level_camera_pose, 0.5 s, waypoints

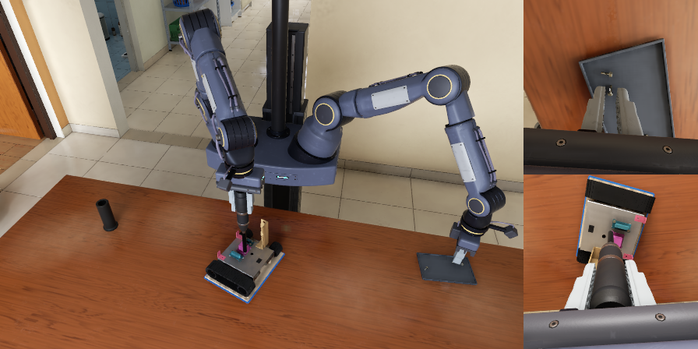R -60 671 707, 0 100 0, -97 0 24, 32. L 561 882 707, 0 100 0, -47 0 -88, 12. Base. Camera 915, -1 62 78, 100 1 0
R485668427500600500403500524032 L640721427500600500453500412012 B500500500

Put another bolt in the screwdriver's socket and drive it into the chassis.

R485668427500600500403500524000 L640723427500600500453500412012 B500499500
